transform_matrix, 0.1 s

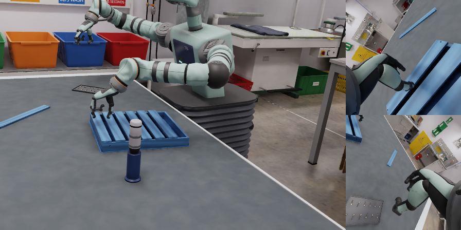R 543 -246 226, 1 2 -100, 92 40 1, 29, tips 13 11 91, 13 68 92, 5 37 62. L 622 278 77, 3 3 -100, -95 30 -2, 23, tips 13 -14 105, 13 -64 106, 5 -37 62. Base. Camera 1020 1501 567, -46 -82 -35, -88 46 9
right matrix: -0.403 0.915 0.007 0.543 0.915 0.403 0.016 -0.246 0.012 0.013 -1.000 0.226; gripper: 0.029; thumb: 0.013 0.011 0.091; index: 0.013 0.068 0.092; middle: 0.005 0.037 0.062
left matrix: -0.295 -0.955 0.030 0.622 -0.955 0.296 0.031 0.278 -0.039 -0.020 -0.999 0.077; gripper: 0.023; thumb: 0.013 -0.014 0.105; index: 0.013 -0.064 0.106; middle: 0.005 -0.037 0.062
base: 0.000 0.000 0.000

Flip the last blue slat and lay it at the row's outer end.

right matrix: -0.331 0.943 0.024 0.557 0.942 0.329 0.067 -0.233 0.055 0.045 -0.997 0.214
left matrix: -0.320 -0.947 0.023 0.606 -0.947 0.321 0.025 0.273 -0.032 -0.014 -0.999 0.107
